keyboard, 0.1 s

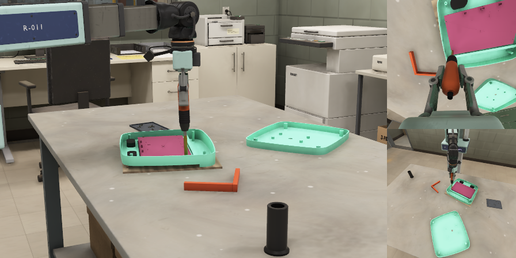R -30 280 1521, 1 100 -2, 3 2 100, 30. Base. Camera 473, 0 23 97, 100 1 0

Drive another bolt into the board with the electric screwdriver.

> x30
